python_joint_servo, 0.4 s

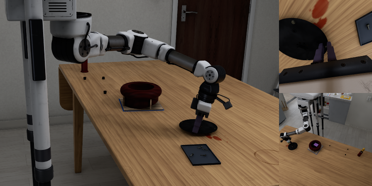R joints -40 86 102 99 89 91 -30, 698 -55 789, -20 12 -97, -49 -87 0, 11. Torso joints 632. Base. Camera 16 -1281 1347, 33 90 -29, 94 -34 3
arm.servo_j([-0.706, 1.504, 1.783, 1.732, 1.550, 1.580, -0.523])
arm.gripper.move(0.011)
torso.move(0.632)
base.move(0.000, 0.000, 0.000)

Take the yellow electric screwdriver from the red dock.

arm.servo_j([-0.712, 1.521, 1.767, 1.743, 1.533, 1.593, -0.526])
